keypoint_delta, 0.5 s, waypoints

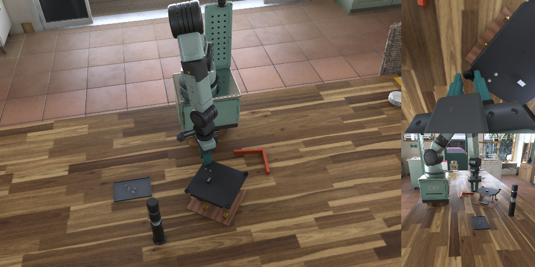R -13 1089 978, 1 100 -1, 35 -1 -94, 25. Camera 1213, -2 70 71, 100 3 0

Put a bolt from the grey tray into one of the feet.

R490486495509499487492499514
